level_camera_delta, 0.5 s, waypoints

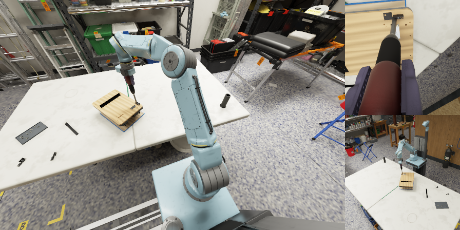R -234 403 563, 0 99 -10, 89 -5 -45, 34. Base. Camera 673, 0 78 62, 100 0 0

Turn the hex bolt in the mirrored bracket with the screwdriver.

R493525503497499493489
